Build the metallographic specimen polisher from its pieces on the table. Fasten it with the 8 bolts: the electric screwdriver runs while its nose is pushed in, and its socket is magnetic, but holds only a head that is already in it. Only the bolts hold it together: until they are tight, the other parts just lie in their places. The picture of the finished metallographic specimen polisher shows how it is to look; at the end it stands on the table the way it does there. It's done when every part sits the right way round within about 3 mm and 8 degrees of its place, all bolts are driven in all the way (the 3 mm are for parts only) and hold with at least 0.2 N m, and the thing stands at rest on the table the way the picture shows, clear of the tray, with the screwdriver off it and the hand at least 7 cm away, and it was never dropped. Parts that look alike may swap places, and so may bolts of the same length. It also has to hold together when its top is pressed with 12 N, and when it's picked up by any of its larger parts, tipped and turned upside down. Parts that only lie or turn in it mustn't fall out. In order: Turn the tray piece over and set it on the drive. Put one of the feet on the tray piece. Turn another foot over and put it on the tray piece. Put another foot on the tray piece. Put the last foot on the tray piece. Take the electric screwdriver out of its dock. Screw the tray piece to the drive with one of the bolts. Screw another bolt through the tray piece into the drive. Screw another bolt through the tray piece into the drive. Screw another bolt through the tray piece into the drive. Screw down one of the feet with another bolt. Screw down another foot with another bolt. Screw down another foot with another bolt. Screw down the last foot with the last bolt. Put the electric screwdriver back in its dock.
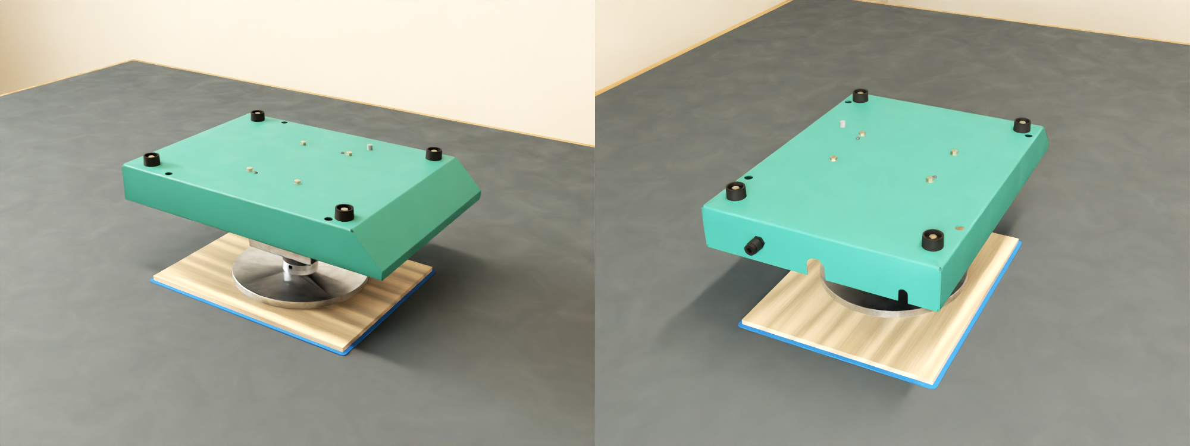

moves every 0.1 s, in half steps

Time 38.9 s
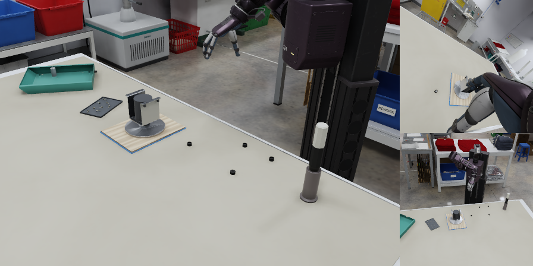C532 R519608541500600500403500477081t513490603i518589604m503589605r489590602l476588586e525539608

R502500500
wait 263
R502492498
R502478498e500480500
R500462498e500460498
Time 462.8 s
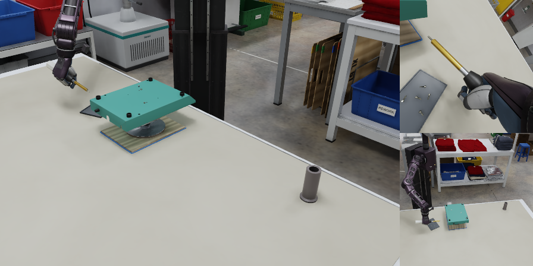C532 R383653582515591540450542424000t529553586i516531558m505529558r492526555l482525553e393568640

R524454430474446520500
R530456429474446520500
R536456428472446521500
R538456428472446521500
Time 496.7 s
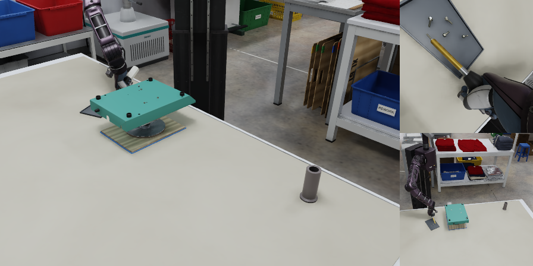C532 R434675604569572494440562550000t529553586i516531558m505529558r492526555l482525553e398578636

R495498488
hold
hold
hold
hold
hold
Ri501507490
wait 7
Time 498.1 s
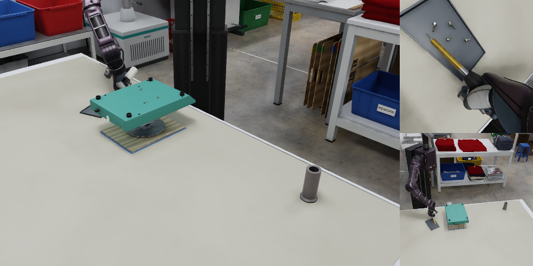C532 R433675603569572494440562550000t529553586i517531558m505529558r492526555l482525553e399578635

R498498500500498500500
R492498503500492500500e502496496
R488498501500490502500
R488498495500492502500
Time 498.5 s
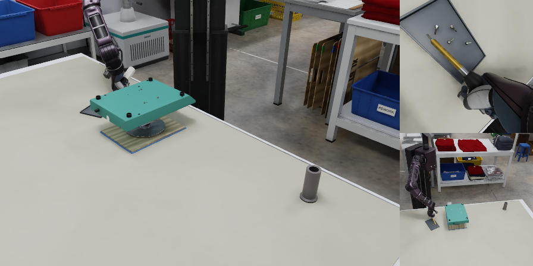C532 R431675603569572497437562547000t529553586i517531558m505529558r492526555l482525553e399577635

R491498491
R493498487
R495498486
R497498486
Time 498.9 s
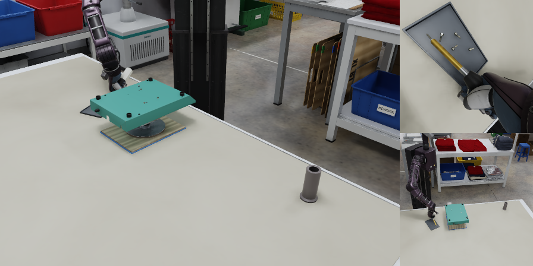C532 R429675600569572498436562546000t529553586i517531558m505529558r492526555l482525553e400578634

R497496488
hold
Ri502507489
R502498502
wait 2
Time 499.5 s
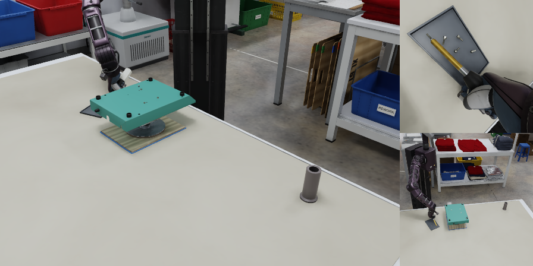C532 R429675599569572498436562546000t529553586i517531558m505529558r492526555l482525553e401578633

Ri501507490
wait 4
Ri500507490
hold
hold
R498498500500498500500
R496498496
R493498495500496502500
R491498493500496502500
